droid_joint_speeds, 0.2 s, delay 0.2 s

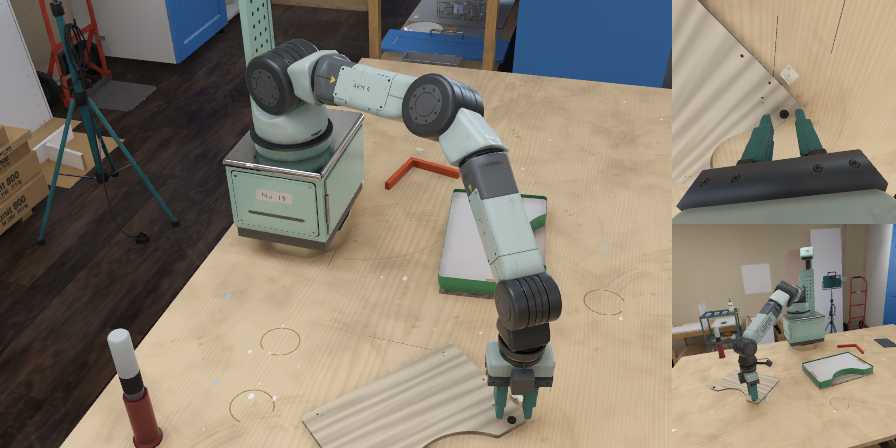R joints 21 77 -33 58 40 54 18, 510 -398 800, 0 0 -100, 96 28 0, 32. Camera 557 -1236 1749, -30 76 -58, 94 34 -5

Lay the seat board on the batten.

[0.00, 0.04, 0.02, 0.00, 0.01, -0.04, -0.01, 0.66]
